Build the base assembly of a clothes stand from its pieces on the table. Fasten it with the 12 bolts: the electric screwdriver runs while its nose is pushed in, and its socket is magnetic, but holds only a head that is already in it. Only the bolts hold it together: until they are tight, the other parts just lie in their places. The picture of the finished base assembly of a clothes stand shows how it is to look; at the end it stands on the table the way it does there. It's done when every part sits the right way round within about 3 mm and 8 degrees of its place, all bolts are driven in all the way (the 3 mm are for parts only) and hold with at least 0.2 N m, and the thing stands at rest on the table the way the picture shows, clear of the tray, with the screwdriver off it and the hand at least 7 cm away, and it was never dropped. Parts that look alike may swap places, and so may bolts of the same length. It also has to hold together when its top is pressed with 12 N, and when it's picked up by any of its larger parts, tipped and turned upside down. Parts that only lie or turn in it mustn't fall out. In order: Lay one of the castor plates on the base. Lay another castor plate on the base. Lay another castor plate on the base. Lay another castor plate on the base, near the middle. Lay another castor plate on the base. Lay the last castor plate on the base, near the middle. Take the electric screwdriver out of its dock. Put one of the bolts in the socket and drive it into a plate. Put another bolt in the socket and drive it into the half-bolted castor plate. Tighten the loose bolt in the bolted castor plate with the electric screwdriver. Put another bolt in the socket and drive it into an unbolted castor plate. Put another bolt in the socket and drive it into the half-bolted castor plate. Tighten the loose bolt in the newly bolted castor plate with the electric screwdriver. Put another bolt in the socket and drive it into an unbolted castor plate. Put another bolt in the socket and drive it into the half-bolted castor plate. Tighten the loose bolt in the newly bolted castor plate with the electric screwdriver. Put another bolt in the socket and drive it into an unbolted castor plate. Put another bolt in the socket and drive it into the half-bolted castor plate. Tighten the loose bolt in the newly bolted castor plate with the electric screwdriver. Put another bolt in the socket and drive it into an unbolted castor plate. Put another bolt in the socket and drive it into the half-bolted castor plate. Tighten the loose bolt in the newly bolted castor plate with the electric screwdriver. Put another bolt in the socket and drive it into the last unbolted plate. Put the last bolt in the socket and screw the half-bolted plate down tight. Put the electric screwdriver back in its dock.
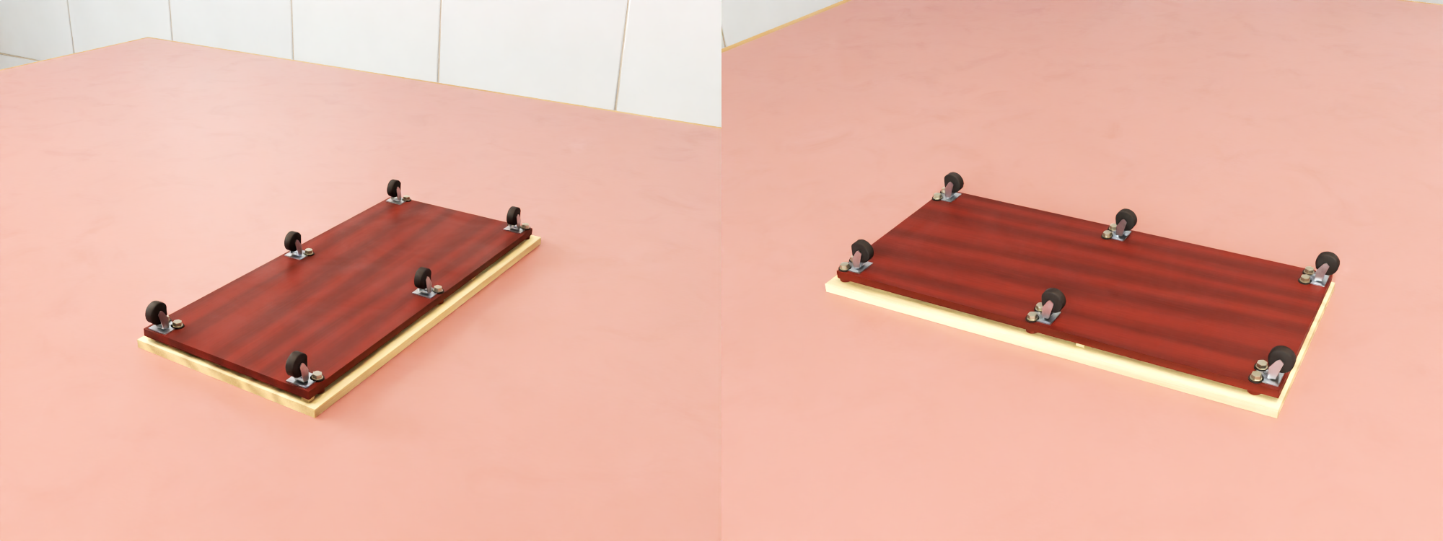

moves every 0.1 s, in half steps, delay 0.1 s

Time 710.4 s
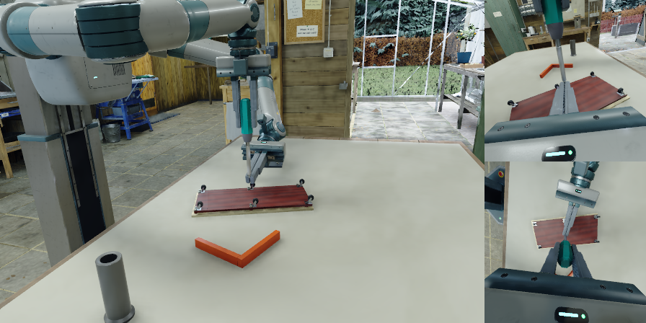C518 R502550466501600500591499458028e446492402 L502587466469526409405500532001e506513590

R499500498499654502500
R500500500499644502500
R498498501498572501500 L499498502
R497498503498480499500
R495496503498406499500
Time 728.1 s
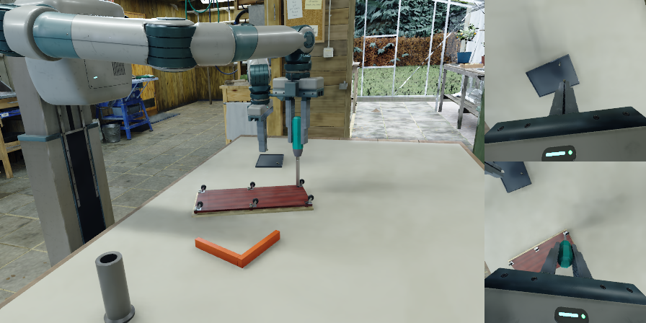C518 R537566480500600500582500442028e464498435 L516590543506599509460511409002e505490615

R503502505496500505500 L495484344468536451500
R504504507493500508500 L494486342465538454500
R505504510493500510500 L493488340460540459500
R504504509493500510500 L489486336457542462500
R502504507 L488482334454544466500
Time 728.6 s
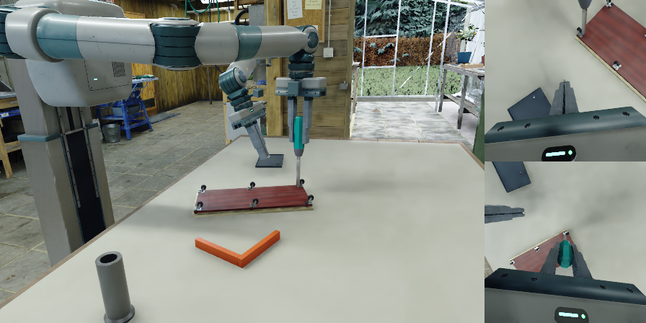C518 R538566481496600496582501442028e467497443 L516587510539590481440509420002e508497598

R499506504 L486480335453546468500
L485482339454546472500
L484486347455546476500
R496506499 L490500370462538481500
L498516399471528485500
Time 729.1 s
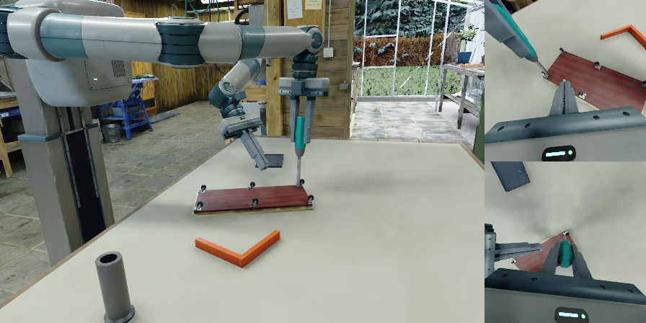C518 R539567482494600494582502442028e468497446 L513584478543570444420501440002e507509592

R496508501 L506532429
L515542450491508495500
L518544468
R496506501 L512538481
L507530492
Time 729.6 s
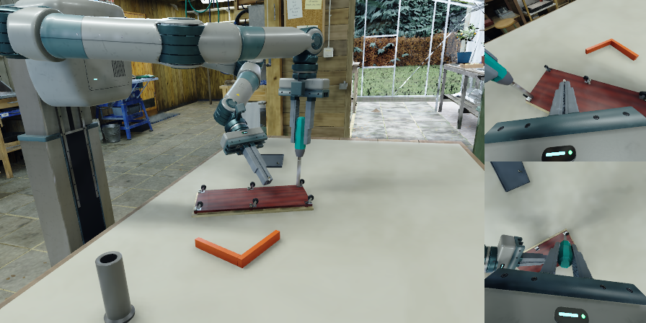C518 R539567482494600494582502442028e468497446 L515591465541562433415500448002e505518587

R496506501 L504524499
L502518501
L502516501
L500512500
L499510502
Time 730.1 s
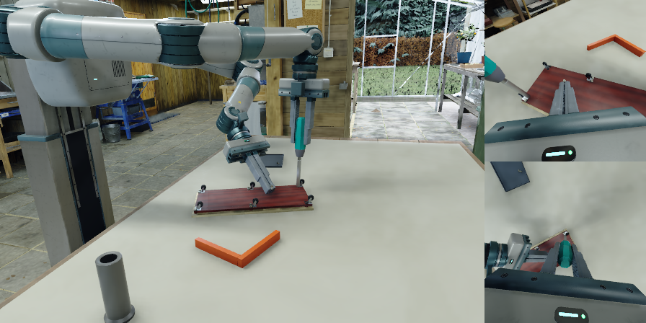C518 R539567482494600494582502442028e468497446 L516596465541562433415500448002e504521587

L498510501
L498510501
hold
hold
R496506501
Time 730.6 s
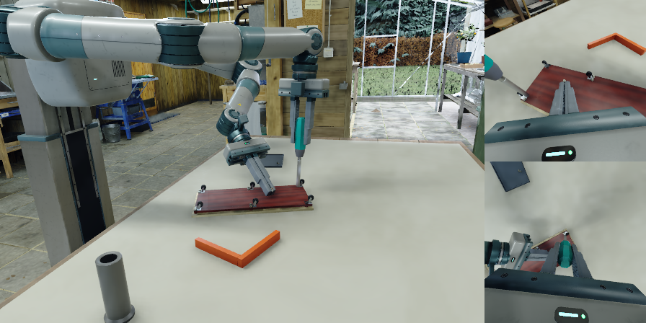C518 R539567482494600494582501443028e468497446 L516597465541561432415500448002e503522587

hold
hold
hold
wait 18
R496504501
R494500498502500499500
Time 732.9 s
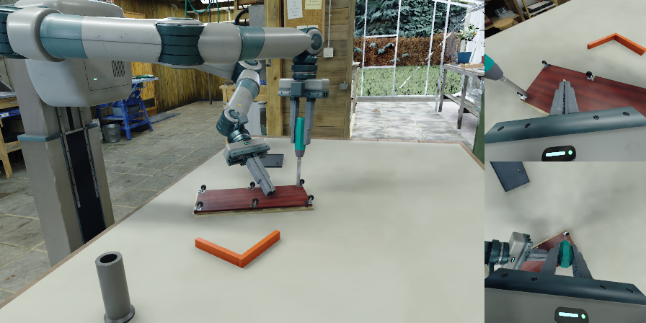C518 R539567482494600494581501442028e468497446 L516597465541561432415500448002e503522587

R493496496505500497500
R492494493506500495500
R490492493507500496500
R489490495506500493500
R489486495506500493500
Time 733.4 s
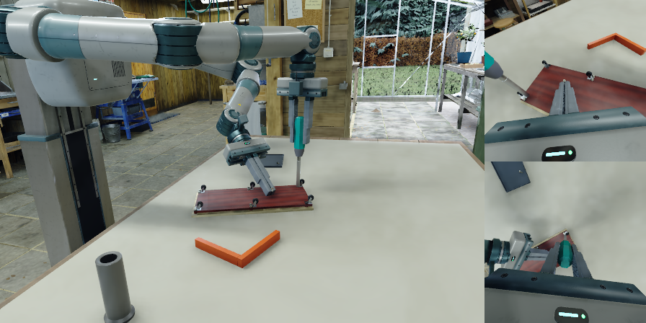C518 R538566481496600496582501442028e467497441 L516597465541561432415500448002e503522587

R488484497506500495500
R489482501506500495500
R492488506
R495492511
R497496512
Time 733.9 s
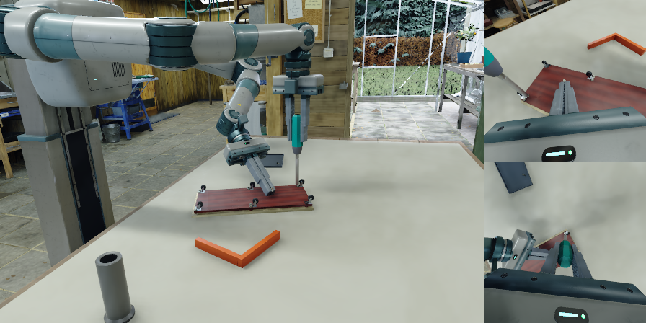C518 R537564481500600500582500442028e465497435 L516597465541561432415500448002e503522587

R499498510
R500500508
R499502504
R499502504
R498502501
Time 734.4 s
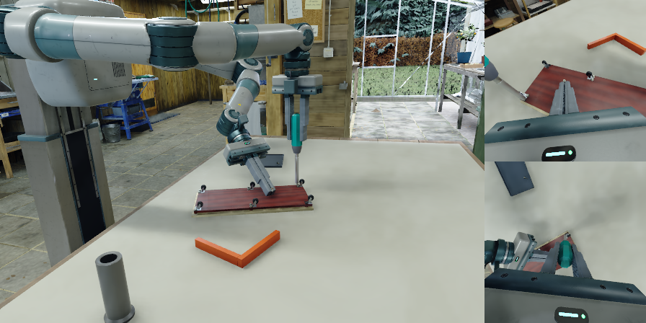C518 R537565483500600500581500442028e465498436 L516597465541561432415500448002e503522587

R496502499
hold
R497502495
hold
R499504496
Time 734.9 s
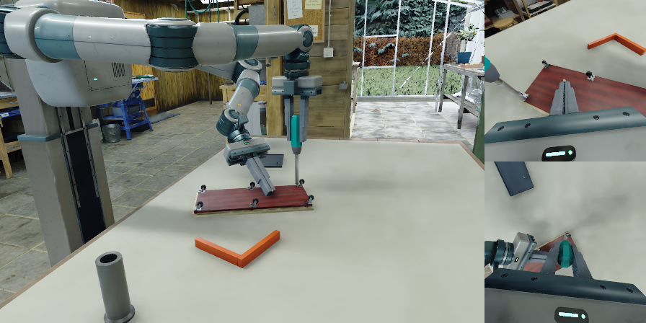C518 R537565483501600500582500442028e465498436 L516597465541561432415500448002e503522587

R501504498
R500506500
R498506501
R496508501
R494508500
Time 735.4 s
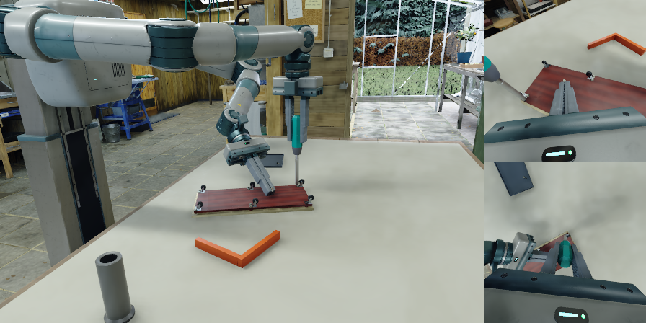C518 R537566483500600500581500442028e465498437 L516597465541561432415500448002e503522587

R496508499
R497508497
R497510497
R498506501
R498508501
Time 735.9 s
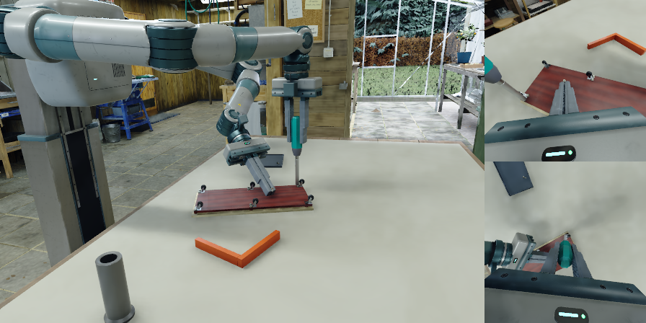C518 R537566483501600500582500442028e465499436 L516597465541561432415500448002e503522587

R498508501
hold
R498508499
hold
hold
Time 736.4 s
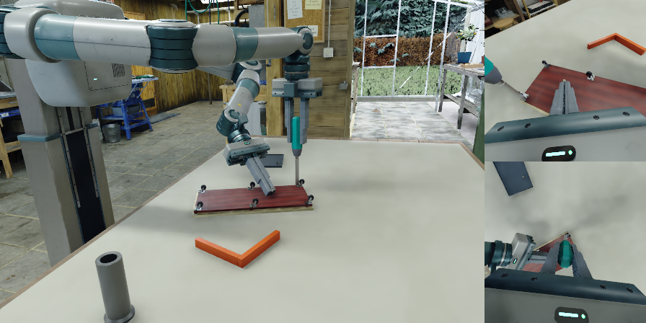C518 R537567483500600500581500442028e465499437 L516597465541561432415500448002e503522587

hold
hold
hold
hold
hold
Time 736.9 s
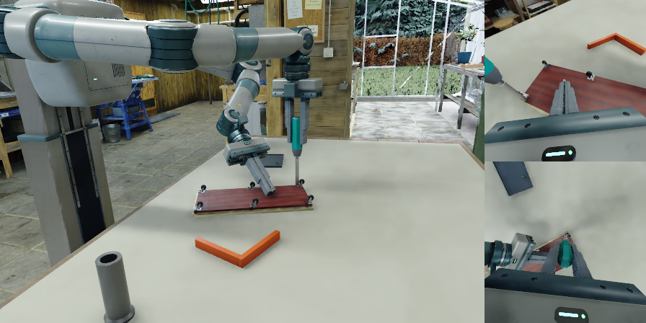C518 R537567483500600500582500442028e465499437 L516597465541561432415500448002e503522587

hold
hold
hold
hold
hold
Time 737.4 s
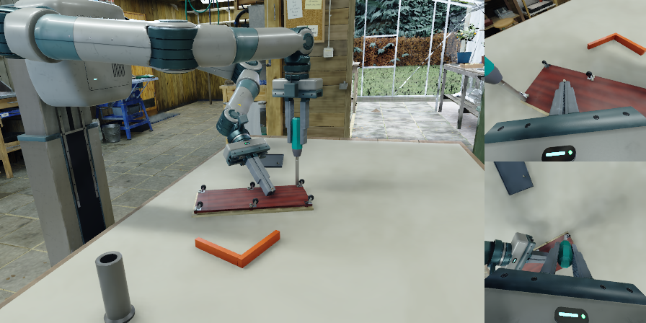C518 R537567483500600500582500442028e465499437 L516597465541561432415500448002e503522587

hold
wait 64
R498500501
R498496501
R498494501
R498492501
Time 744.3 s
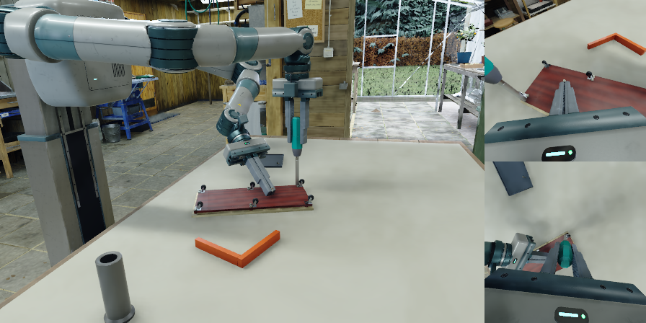C518 R537566483500600500581500442028e465498437 L516597465541561432415500448002e503522587

R496490501
R496484501
R495474503
R495460503
R493452502
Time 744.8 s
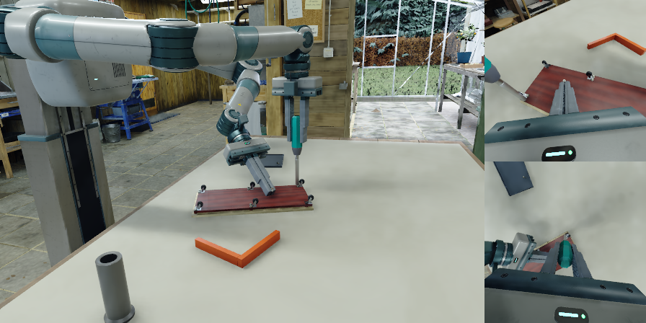C518 R537564483501600500582500442028e465497436 L516597465541561432415500448002e503522587

R495450503 L498500501
R498462501 L497484503500502500500
L494468505494510498500
R496490501 L487456509480528496500
R488488497 L477454514471548494500
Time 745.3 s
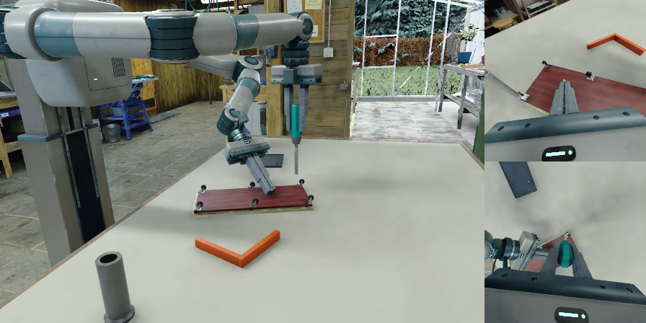C518 R536558483500600500582500442028e465494436 L516595465540561432414500449002e504521588

R470476487 L469458522467568492500
R448462477 L462462529471582492500
R420454460 L458470536484590491500
R395452446 L455476541498594491500
R379450436 L457484533510582495500
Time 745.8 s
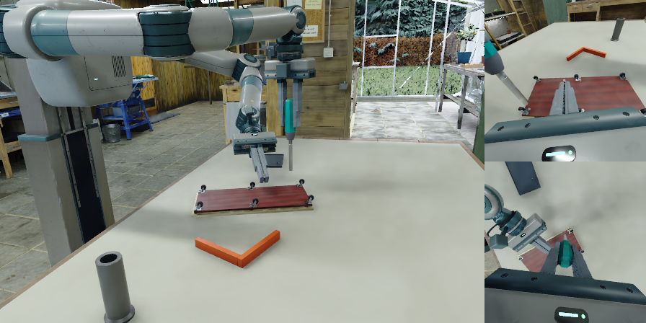C518 R530553481501600500582499442028e463492428 L511587469509546411401498489002e503518604

R372450431 L462488522516566496500
R377452435 L471494500515544498500
R386460442 L475496478
R416478459 L482498470
R449496475 L487500473
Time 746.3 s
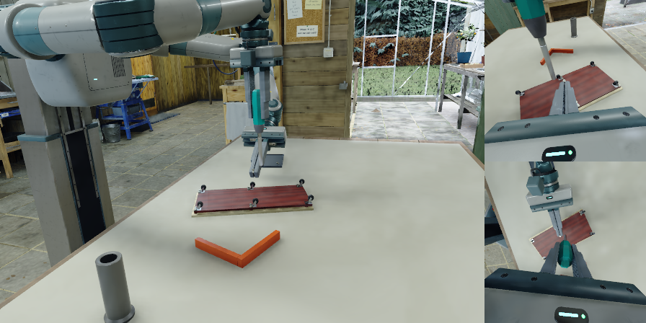C518 R506544468501600500582499442028e448489404 L504585471473551419405500531002e508503594

R478510489 L490498478
R492514498 L494498486
L495498490
hold
hold
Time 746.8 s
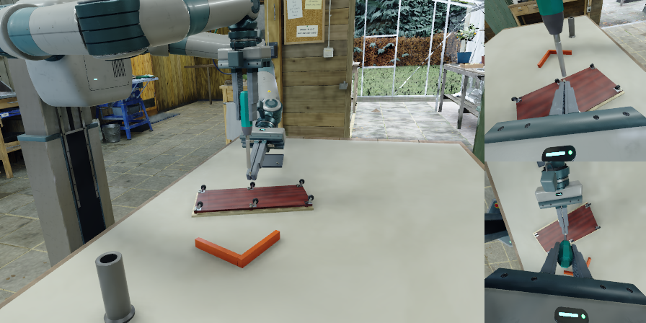C518 R502546465500600500582500442028e447490402 L503586467473552419405500532002e508503591

hold
hold
L498498499
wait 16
R498498501
R498502499
R498504499
R498506499 L498496501
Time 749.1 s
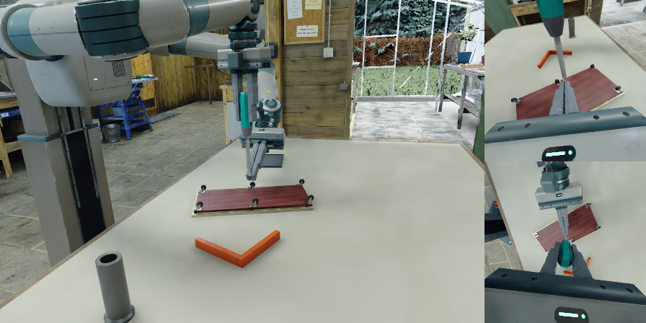C518 R502546465500600500582500442028e447491402 L503585467473552419405500532002e508503591

R500506500
R500504500
R500502500
R500500500
R498502499
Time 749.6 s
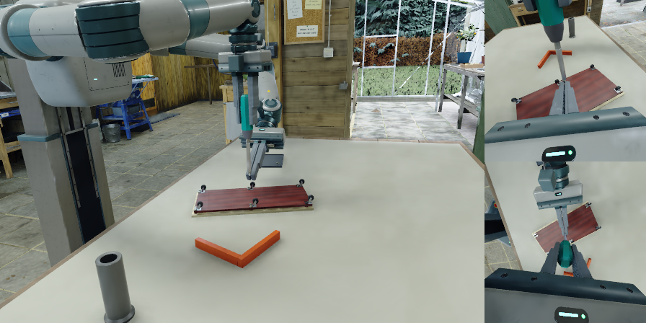C518 R502548465500600500582500442028e447492402 L503585467473552419405500532002e508503591

R498502499
R498502499
hold
hold
hold
R498496501
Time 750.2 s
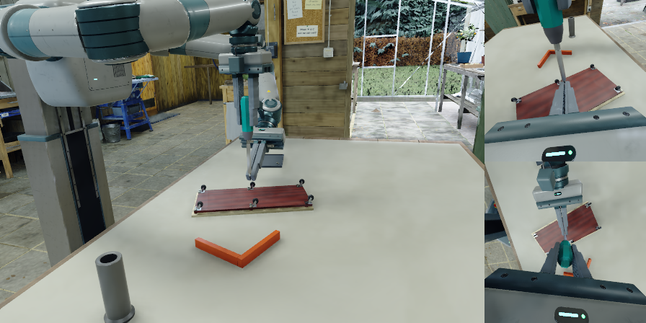C518 R502548465500600500582500442028e447492402 L503585467473552419405500532002e508503591

L498496501
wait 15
R497498503
R498500506500492500500
R496500505500454500500
R497500503500408500500
R496500501500372500500
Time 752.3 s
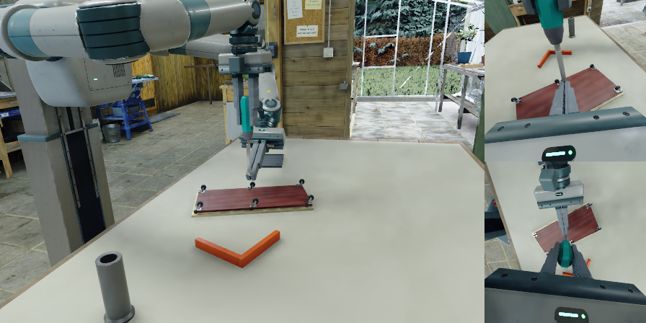C518 R502549466500600500588500452028e447492402 L503586467473552419405500532001e508503591

R496498499500354500500
R496498501500348500500
R498498501500362500500
R495498503500440500500
R495498503500530500500
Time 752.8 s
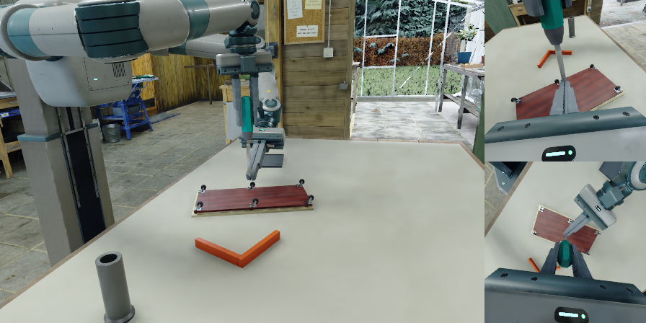C518 R502549466500600500591499542028e447491402 L503585467473552419405500532001e508503591

R496498501502600501500
R499498498502636501500
R501498498501648502500
R502496499501652502500
R502496501500654500500
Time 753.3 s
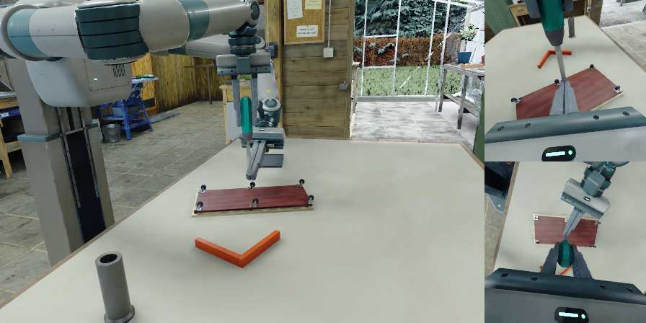C518 R502549465500600500599500486028e447492402 L503585467473552419405500532001e508503591

R499496504500654500500
R496496501500654500500
R494496500500640500500
R494496498500562500500
R496496499500472500500
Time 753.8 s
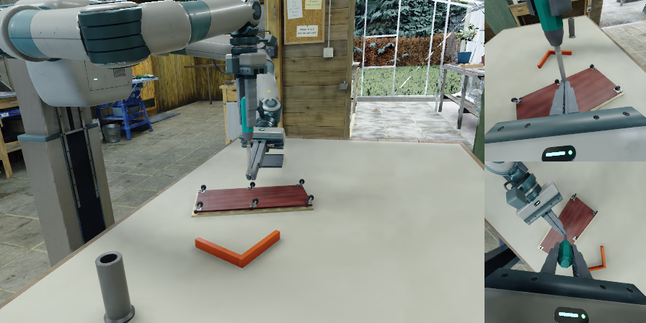C518 R502549465500600500532500405028e447494402 L503585467473552419405500532001e508503591

R498496499500398500500
R499496502499372502500
R499496504499398502500
R499496504498440499500
hold
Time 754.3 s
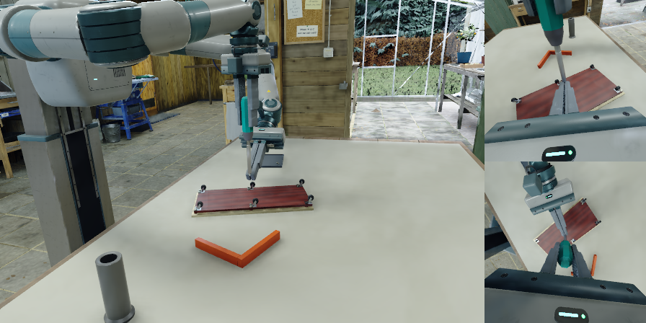C518 R503549465500600500578500437028e447493403 L503585467473552419405500532001e508503591

hold
hold
hold
hold
hold
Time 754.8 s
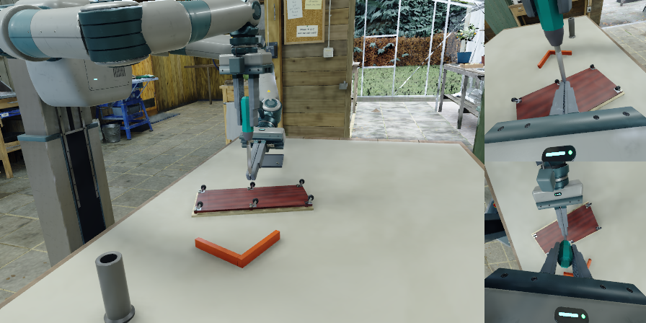C518 R503549466500600500582500442028e447493403 L503585467473552419405500532001e508503591

hold
L498498499500500500514
L498500499
hold
L500494506
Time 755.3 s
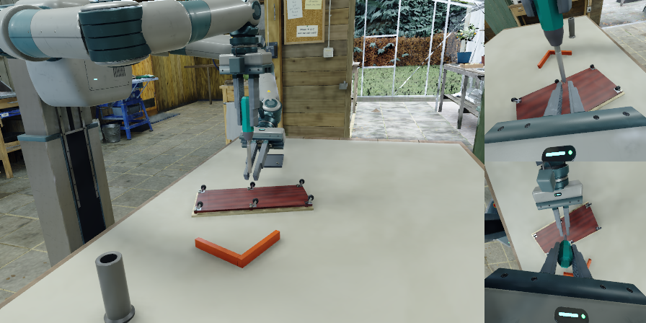C518 R503549466500600500582500442028e447493403 L503585467473552419405500532015e508503591

R496496499 L505488518
R496494499 L509482528
R496492499 L509478532
L509482528
hold
